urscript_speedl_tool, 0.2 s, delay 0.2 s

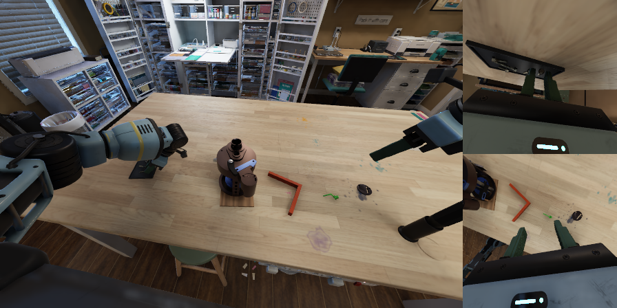R 357 245 256, -16 93 34, 91 0 42, 56. L -345 495 415, -69 71 -12, 17 -1 -99, 19. Base. Head 10 45. Camera 517, 0 70 71, 100 0 0

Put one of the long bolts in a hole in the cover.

speedl(in_tool([0.000, 0.000, 0.000, 0.00, 0.00, 0.00]), a=5) # right
rq_move(125) # right
speedl(in_tool([0.000, 0.000, 0.000, 0.00, 0.00, 0.00]), a=5) # left
rq_move(212) # left
set_base([0.000, 0.000, 0.00])
set_head([0.00, 0.00])
